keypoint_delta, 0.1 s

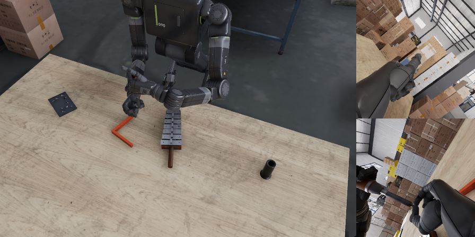R -161 938 821, 68 -27 -68, -71 0 -70, 0, tips 18 39 106, 19 52 108, 7 44 64, -10 42 57, -22 41 52. L -184 754 882, -44 -10 89, 89 12 45, 0, tips 65 -95 79, 21 -37 71, 5 -33 66, -11 -32 65, -30 -50 75. Base. Camera 1083, 1 77 64, 100 -1 0

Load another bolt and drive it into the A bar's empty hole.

R509499507486500485483500488t501504499i501498498m500500500r500500500l501499501 L500499500501502500501502500t498499500i500499497m500498497r500498497l500500500 B500500500
